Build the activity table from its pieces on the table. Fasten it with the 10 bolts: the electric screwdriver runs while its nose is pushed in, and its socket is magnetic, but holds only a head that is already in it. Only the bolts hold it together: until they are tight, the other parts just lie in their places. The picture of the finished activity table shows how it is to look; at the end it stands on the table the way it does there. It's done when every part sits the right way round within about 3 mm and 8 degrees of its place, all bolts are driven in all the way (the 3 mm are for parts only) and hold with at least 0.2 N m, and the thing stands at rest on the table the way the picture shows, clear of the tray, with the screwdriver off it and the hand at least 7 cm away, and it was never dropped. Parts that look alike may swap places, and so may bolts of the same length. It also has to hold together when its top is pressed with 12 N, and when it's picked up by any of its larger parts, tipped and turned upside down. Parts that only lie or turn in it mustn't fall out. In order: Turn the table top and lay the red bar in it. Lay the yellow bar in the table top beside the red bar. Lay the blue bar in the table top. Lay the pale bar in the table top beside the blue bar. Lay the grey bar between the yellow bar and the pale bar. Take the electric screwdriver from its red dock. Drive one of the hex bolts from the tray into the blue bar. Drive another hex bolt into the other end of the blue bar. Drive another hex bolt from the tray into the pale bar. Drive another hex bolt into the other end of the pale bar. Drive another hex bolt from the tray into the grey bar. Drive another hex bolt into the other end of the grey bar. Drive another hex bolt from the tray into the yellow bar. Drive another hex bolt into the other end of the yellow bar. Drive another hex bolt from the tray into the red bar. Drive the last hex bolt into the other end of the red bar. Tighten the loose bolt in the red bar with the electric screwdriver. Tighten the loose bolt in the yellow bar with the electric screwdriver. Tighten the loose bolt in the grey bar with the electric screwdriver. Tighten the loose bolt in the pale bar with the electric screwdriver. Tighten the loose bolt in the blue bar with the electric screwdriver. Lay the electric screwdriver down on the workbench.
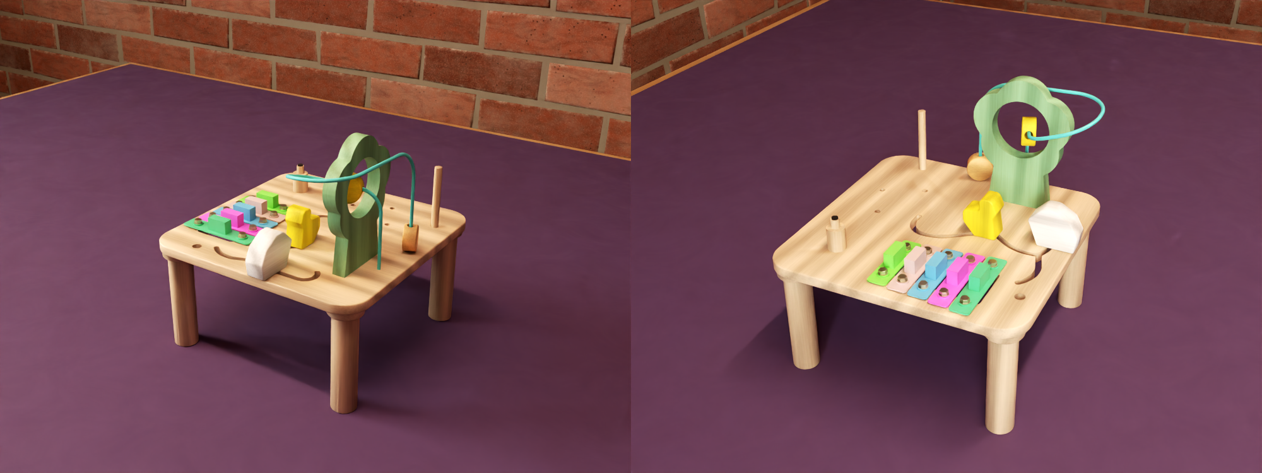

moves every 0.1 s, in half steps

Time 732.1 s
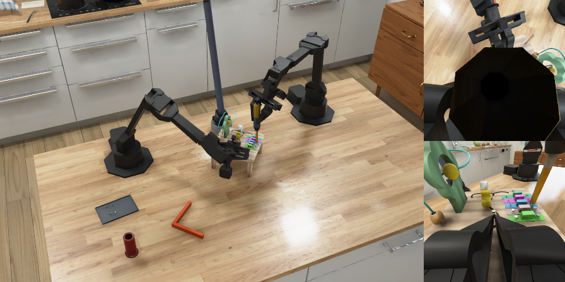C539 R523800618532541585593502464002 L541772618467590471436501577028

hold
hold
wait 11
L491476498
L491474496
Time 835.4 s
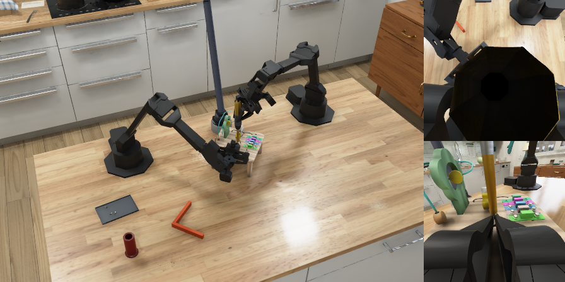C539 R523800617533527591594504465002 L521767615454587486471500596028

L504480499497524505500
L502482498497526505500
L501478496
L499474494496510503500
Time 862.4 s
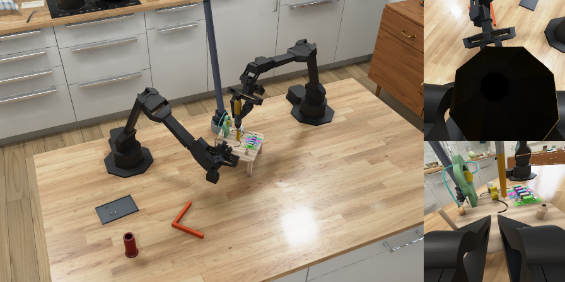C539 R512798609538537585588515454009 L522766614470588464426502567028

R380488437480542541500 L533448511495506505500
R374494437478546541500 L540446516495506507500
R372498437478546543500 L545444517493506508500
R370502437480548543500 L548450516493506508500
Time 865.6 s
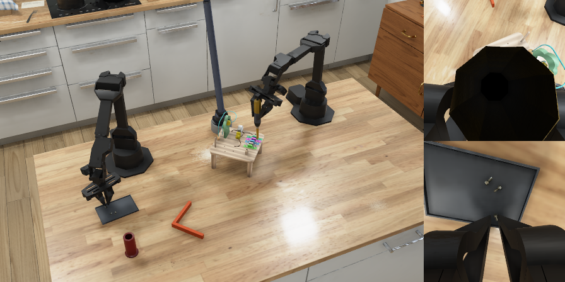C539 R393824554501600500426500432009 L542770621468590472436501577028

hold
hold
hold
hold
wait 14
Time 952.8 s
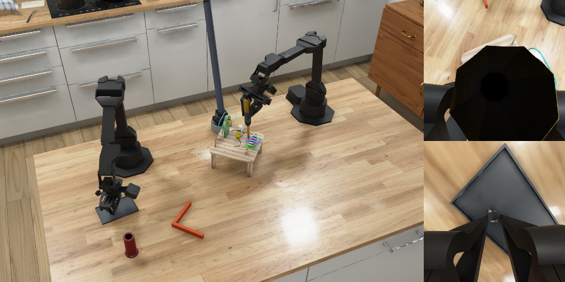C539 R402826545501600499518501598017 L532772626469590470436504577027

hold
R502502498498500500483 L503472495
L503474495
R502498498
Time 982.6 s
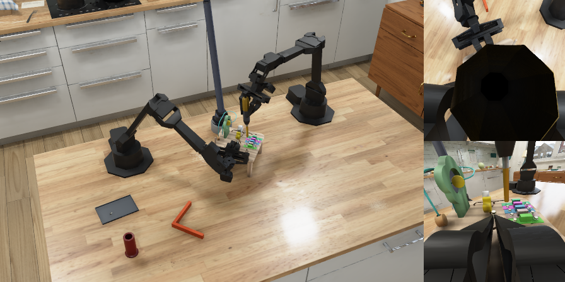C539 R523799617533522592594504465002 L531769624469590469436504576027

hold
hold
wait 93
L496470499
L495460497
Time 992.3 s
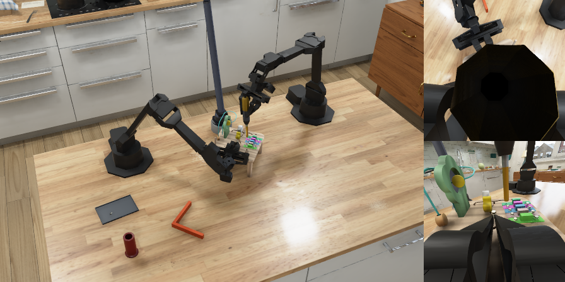C539 R523799617533522592594504465002 L530769624469590469436504576027

L495446497493500506500
L494434491493498508500
L493430487
L489440486493496508500
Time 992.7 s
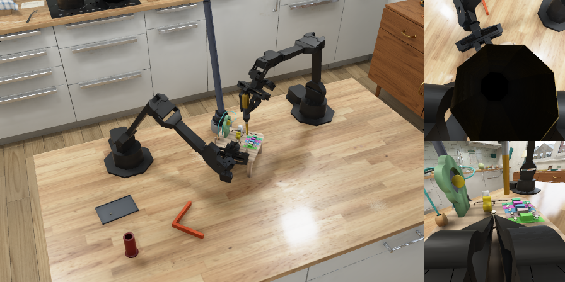C539 R523799617533522592594504465002 L530764624469590469435504576027

L481452486493496508500
L476462483493496508500
L469466480491496508500
L467468478
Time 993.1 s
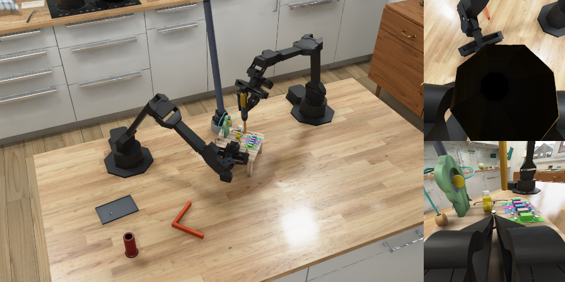C539 R523799617533522592594504465002 L528762621469589468434504575027

L464468477493498508500
L464468473493498508500
L465468471494496509500
L466468473
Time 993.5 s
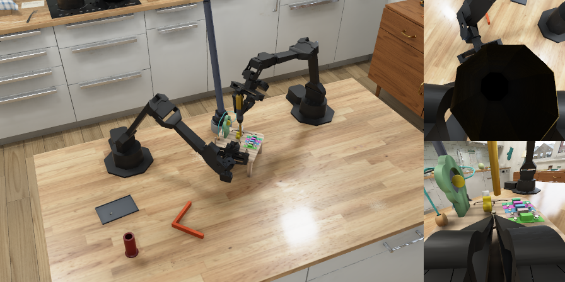C539 R523799617533522592594504465002 L523762617469589467433504574027

L468468476491496508500
L475468481
L481466488491498508500
L489464496
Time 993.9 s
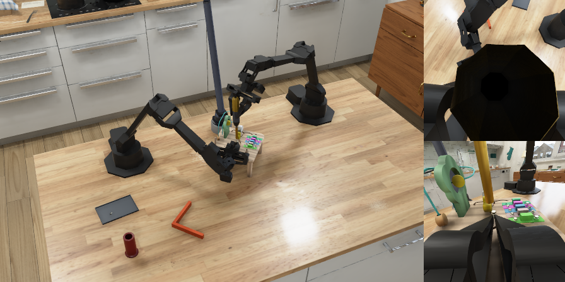C539 R523799617533522592594504465002 L519762614469588465431504572027

L496464503
L499464506
L501464506
hold
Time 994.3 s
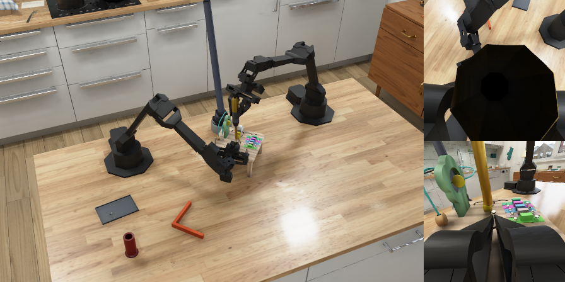C539 R523799617533522592594504465002 L519763614469588465431504572027

L502460508
L502458508
hold
hold
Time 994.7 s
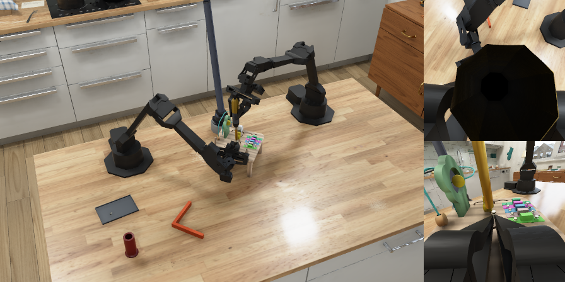C539 R523799617533522592594504465002 L519764614469589466431504572027

hold
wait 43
L503452505
L509452502
L514452499
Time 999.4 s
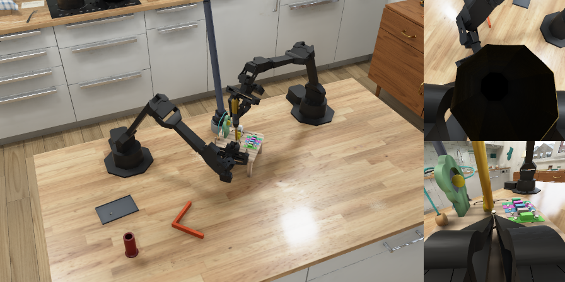C539 R523799617533522592594504465002 L519765614469589466431504572027

L516452499492498510500
L516450499
L514450499
L510452500
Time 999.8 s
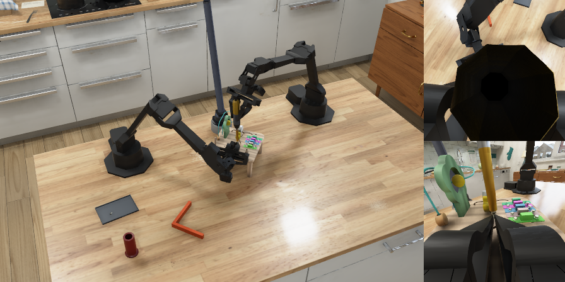C539 R523799617533522592594504465002 L520766613469589466431504572027

L509454502
L509456504
L508458507
L506462509
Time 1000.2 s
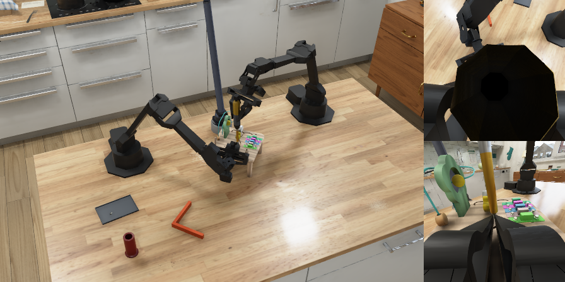C539 R523799617533522592594504465002 L520766614469588465431504572027

L506464509
L506466507
L504466507
L505464505495504505500
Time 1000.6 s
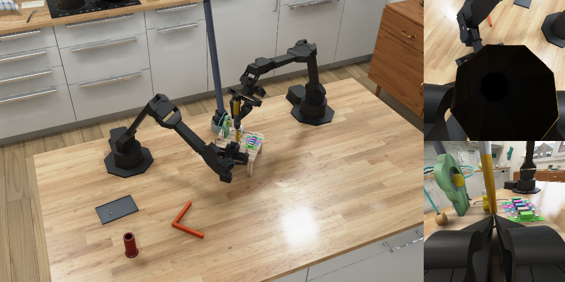C539 R523800617533522592594504465002 L521767614468588465431504572027

L505462503495510505500
L507462503495518505500
L506462501495520507500
L506462501495520507500
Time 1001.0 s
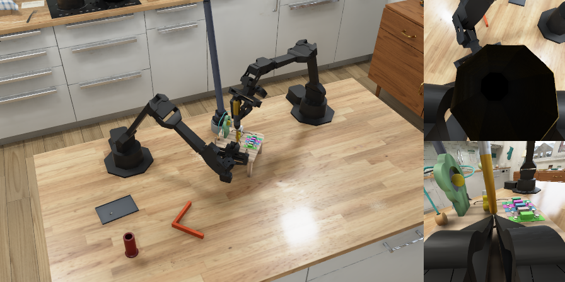C539 R523800617533522592594504465002 L520767614466588467437504577027

hold
L508464498
hold
hold
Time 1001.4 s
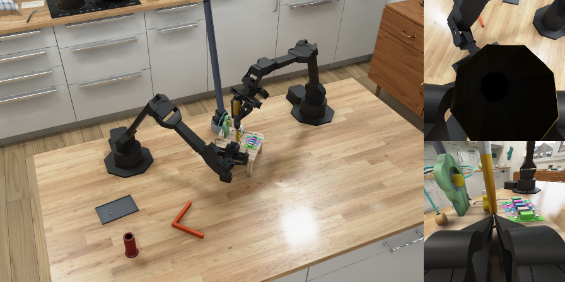C539 R523800617533522592594504465002 L520767615463588470441503581027

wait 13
L506464499
L504466499
L502466500495496505500
L502466502495488505500
L501464504495480505500
L501466504493476506500
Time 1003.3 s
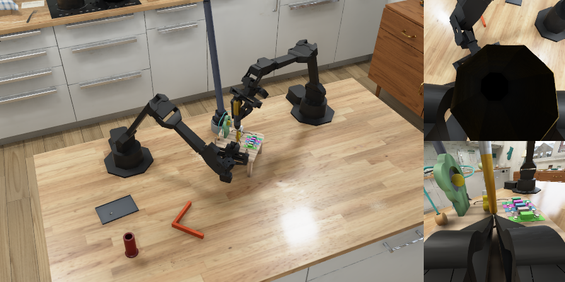C539 R523800617533522592594504465002 L521767614465588468437503577027

L501466504493476506500
L498466502493484506500
L496466503
hold
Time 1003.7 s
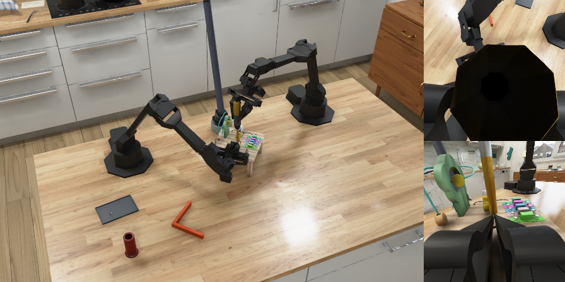C539 R523800617533521592594504465002 L521767614469588464429504570027

hold
hold
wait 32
R503484495499500494514
R503484495499500494508
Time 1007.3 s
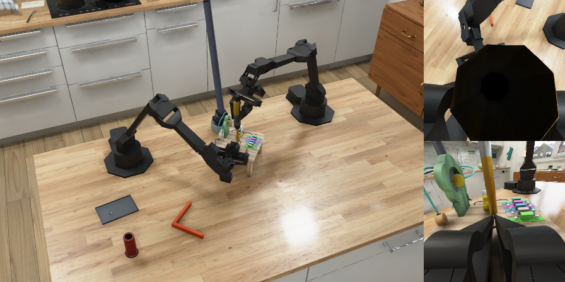C539 R523800617533521592594505465005 L521767614469588464429504570027

hold
hold
R503478493 L496464501
R504468489498500492500 L497458496
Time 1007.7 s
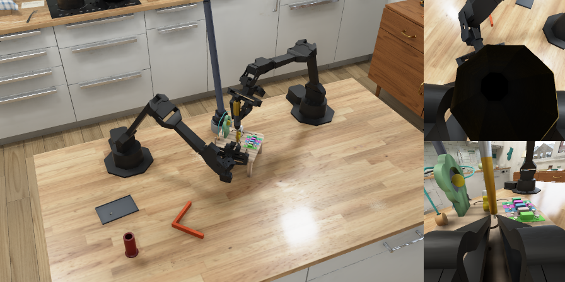C539 R523800617533521592594504465009 L521767614469588464429504570027

R500462482496502493500 L498454492
R492462473494502491500 L496452493
R481462467489502486500 L497456495
R470462463481500475500 L497460496
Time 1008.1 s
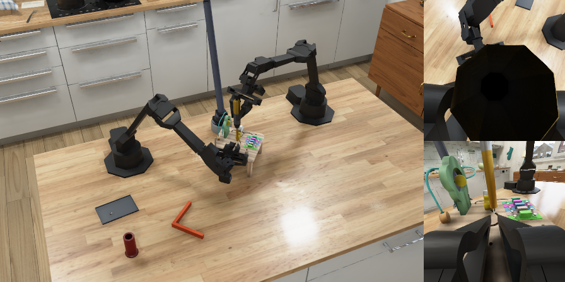C539 R522799614534522592594503465009 L521765614469588464429504570027

R453468461470500463500 L498462498495502505500
R435474454457498452500 L504460497
R419478447444494440500 L512456499495504505500
R404480441433490434500 L521454504495504505500
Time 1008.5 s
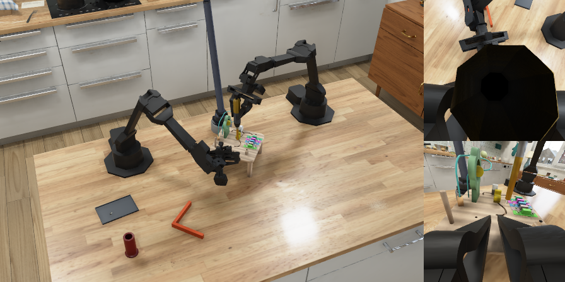C539 R513798608538531587592476469009 L521764614469589465430504571027

R392484435424484432500 L530452508
R384488435419478433500 L540450514495502507500
R380492433417472436500 L543446518493504508500
R380498435416466440500 L545448519
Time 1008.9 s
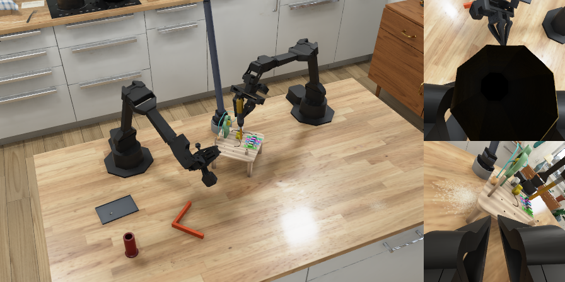C539 R496798598543550575577437498009 L525765616470590467431503572027

R378500434417462446500 L547454519492504510500
R378504434416456452500 L551458520
R376506434415452457500 L554460521494502509500
R376508434416446462500 L554462521493502508500
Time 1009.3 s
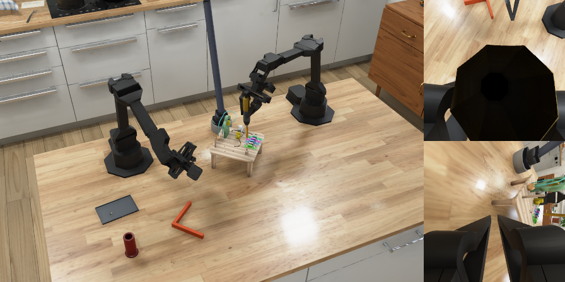C539 R476800588544568559551427546009 L531765619469589468433503574027

R374508435417440466500 L552464522
R373510433421436474500 L548466523493504508500
R373512431424430479500 L545468521
R371516431425428485500 L541470520493504508500
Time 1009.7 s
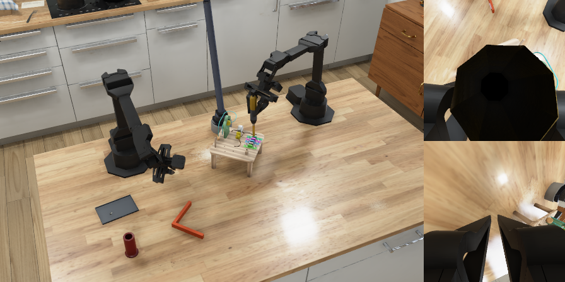C539 R457803578539582541515450585009 L538766622468590469434502575027

R369520432429422491500 L534472515
R369522430432420496500 L525472511493502508500
R369526430439416501500 L516474507493502508500
R369528432444414506500 L511472504
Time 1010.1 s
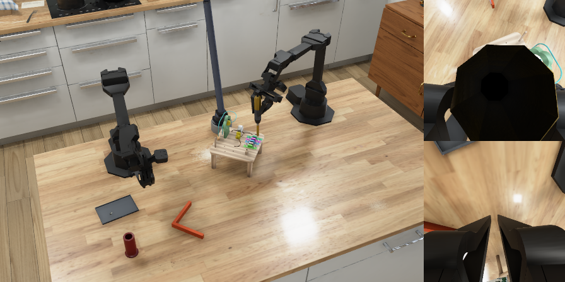C539 R437808567529593524470485594009 L542768624468590471435502576027

R371528429449412511500 L508470500
R372528425452410514500 L506468501
R376528424457410519500 L506468499
R381524429463416520500
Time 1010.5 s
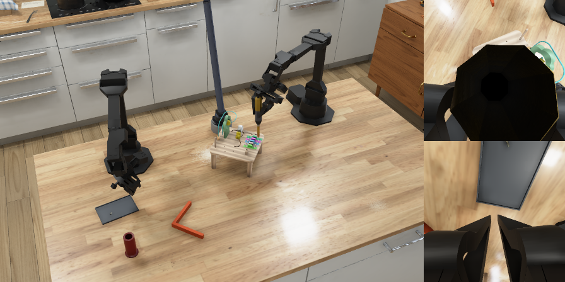C539 R417813556515598510427504568009 L543769624468590471435502576027

R395522436472426520500 L506466499
R415522444477438519500
R436524456485454515500
R458526474490470510500
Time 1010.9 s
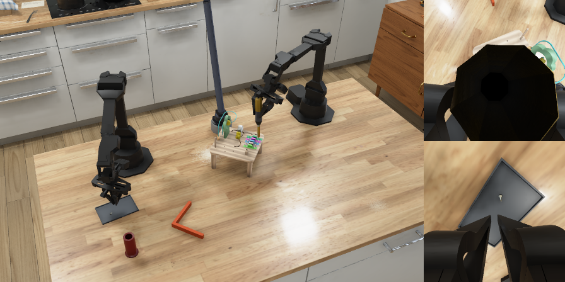C539 R403819549503600501407502536009 L543770624468590471435502576027

R473526487495484505500
R484524493
R490520500
R494514499
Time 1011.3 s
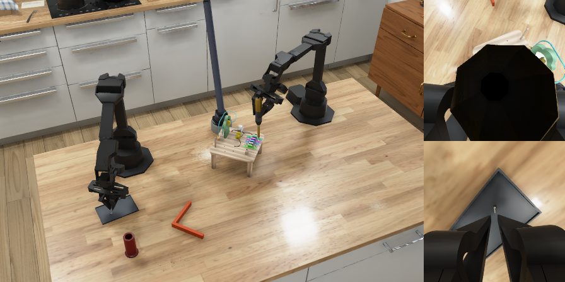C539 R400823548501600500404501529009 L543770624468590471435502576027

R495508497
hold
hold
hold
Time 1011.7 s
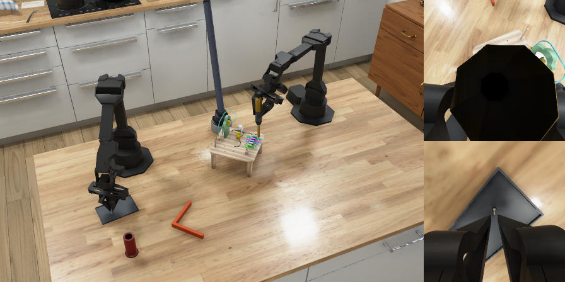C539 R399824548501600500404501529009 L543770624468590471435502576027

hold
hold
hold
hold
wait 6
